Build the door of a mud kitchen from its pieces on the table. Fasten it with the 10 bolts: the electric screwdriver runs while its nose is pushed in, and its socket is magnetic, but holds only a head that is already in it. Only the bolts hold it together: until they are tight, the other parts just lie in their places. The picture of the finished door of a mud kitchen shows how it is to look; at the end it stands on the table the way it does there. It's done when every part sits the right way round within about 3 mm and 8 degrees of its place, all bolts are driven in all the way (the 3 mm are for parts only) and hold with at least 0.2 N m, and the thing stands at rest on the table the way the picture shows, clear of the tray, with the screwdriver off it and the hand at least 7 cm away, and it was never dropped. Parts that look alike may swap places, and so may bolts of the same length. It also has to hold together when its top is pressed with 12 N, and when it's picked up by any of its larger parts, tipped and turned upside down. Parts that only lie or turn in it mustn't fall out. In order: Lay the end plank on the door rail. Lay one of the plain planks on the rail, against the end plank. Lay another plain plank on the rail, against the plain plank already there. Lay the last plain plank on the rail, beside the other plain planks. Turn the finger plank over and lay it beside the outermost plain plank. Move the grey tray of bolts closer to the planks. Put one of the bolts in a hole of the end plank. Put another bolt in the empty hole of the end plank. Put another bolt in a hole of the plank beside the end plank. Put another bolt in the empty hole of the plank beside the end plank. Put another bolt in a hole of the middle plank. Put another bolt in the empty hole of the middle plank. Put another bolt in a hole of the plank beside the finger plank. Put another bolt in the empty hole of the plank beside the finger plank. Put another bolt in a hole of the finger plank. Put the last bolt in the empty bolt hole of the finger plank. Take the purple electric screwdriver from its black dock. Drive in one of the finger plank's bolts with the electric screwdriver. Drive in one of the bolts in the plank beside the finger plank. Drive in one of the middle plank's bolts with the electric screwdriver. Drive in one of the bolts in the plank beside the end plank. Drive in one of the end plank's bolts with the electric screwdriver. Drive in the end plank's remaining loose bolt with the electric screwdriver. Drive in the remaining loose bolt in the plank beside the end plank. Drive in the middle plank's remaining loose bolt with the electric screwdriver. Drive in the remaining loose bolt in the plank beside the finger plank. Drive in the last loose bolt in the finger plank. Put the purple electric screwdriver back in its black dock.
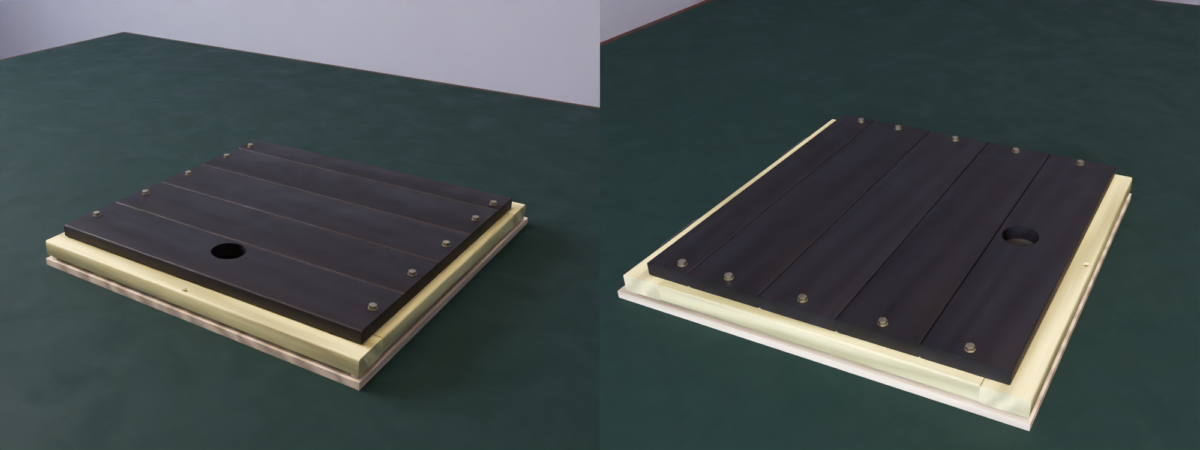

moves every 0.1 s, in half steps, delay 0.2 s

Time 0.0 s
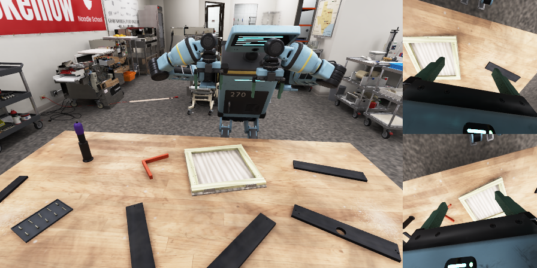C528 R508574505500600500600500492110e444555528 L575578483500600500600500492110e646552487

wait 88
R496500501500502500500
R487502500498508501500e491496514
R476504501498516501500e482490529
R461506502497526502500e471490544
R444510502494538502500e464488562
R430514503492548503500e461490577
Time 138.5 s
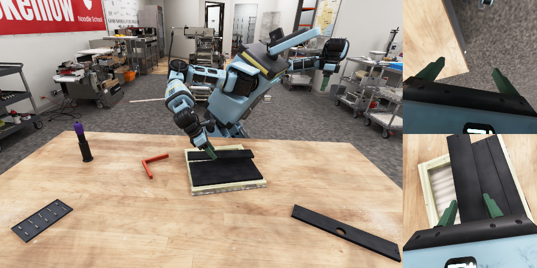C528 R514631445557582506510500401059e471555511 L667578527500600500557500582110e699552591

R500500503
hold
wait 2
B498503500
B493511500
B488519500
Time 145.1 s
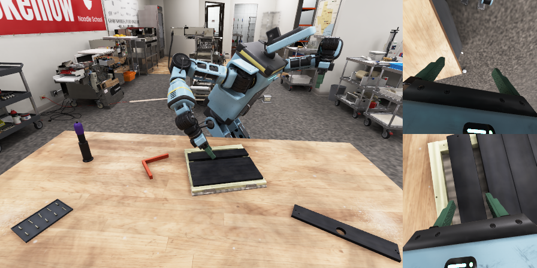C528 R513642461558582502517490402071e473549519 L668578541500600500557500582110e700552605

R501496492
R502500489e505492484
R503500488
R502500486
R502500486e502498483
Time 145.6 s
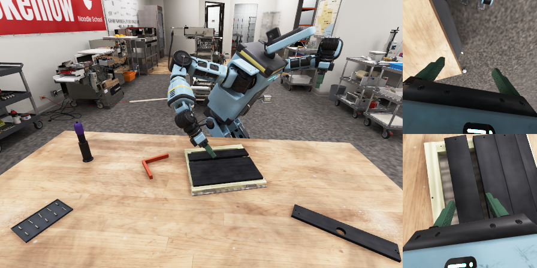C528 R514641459559581495516482403071e474546520 L668578541500600500557500582110e700552605

R502500489
R500502490
R501502492
R502500493
hold
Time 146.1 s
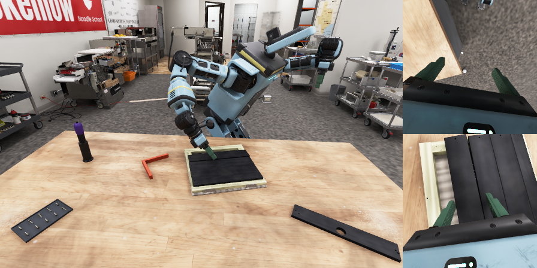C528 R514641456559581495516482403071e474546517 L668578541500600500557500582110e700552605

hold
R500500500
R499500506
hold
hold
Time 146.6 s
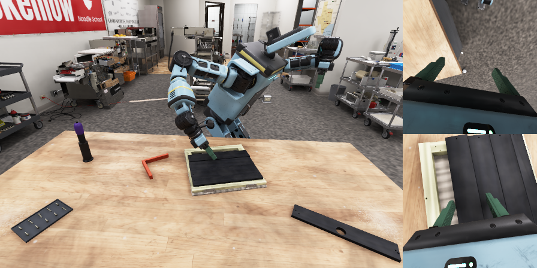C528 R514641456559581495516482403071e474546516 L668578541500600500557500582110e700552605

hold
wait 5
R501500494
R500500493
R501500494
R499500496
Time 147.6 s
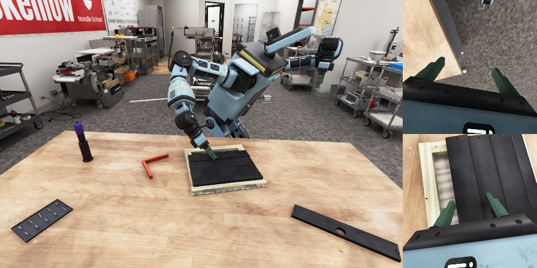C528 R514641456559581495516482403071e474546517 L668578541500600500557500582110e700552605

R498500497
R496500495
hold
R496500495
hold
R496500498
R497500502
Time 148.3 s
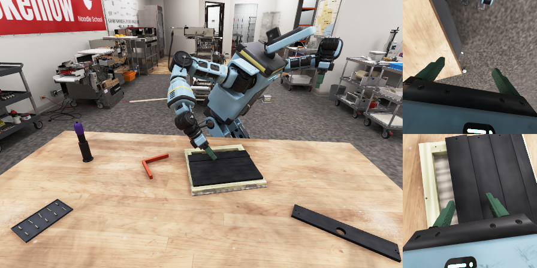C528 R514641456559580496517482403072e474546516 L668578541500600500557500582110e700552605

R496500505
hold
hold
hold
hold
